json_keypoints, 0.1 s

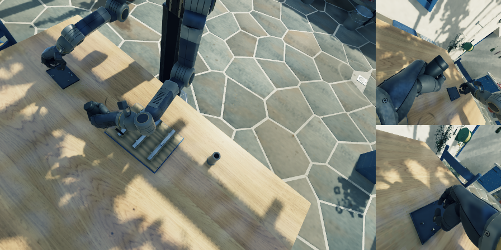R 494 -249 74, 18 3 -98, 56 -83 8, 1, tips 17 35 107, 18 60 108, 6 43 74, -10 40 66, -21 39 60. L 530 109 215, -22 -94 -24, -97 19 15, 0, tips 36 -65 102, 20 -35 71, 5 -34 71, -9 -30 67, -21 -28 66. Base. Camera 662 555 907, -42 -15 -89, -63 76 17
{"right": {"points": [473.0, -252.5, 191.8, 488.4, -240.5, 73.0, 500.2, -257.9, 74.6], "thumb": [17.2, 35.3, 106.6], "index": [18.4, 59.6, 107.9], "middle": [6.4, 43.3, 73.8], "ring": [-9.7, 40.3, 65.7], "little": [-21.4, 39.4, 59.5]}, "left": {"points": [557.0, 221.8, 244.0, 520.5, 110.4, 216.4, 539.9, 106.6, 213.4], "thumb": [36.2, -65.2, 102.0], "index": [19.7, -35.4, 71.3], "middle": [5.4, -33.8, 71.0], "ring": [-8.9, -29.6, 67.2], "little": [-21.1, -28.5, 65.5]}, "base": [0.0, 0.0, 0.000]}

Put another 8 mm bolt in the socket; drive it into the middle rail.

{"right": {"points": [477.6, -263.6, 186.9, 497.9, -252.4, 68.7, 504.5, -272.4, 69.8], "index": [18.4, 59.5, 107.8], "middle": [6.4, 43.4, 74.0], "ring": [-9.6, 40.0, 65.2], "little": [-21.3, 39.4, 59.6]}, "left": {"points": [535.6, 195.9, 257.7, 492.4, 97.9, 202.8, 511.5, 92.1, 201.8], "thumb": [33.5, -71.6, 98.3], "index": [20.7, -43.4, 55.3], "middle": [5.3, -42.8, 57.1], "ring": [-9.9, -40.6, 52.1], "little": [-22.3, -40.5, 44.6]}}
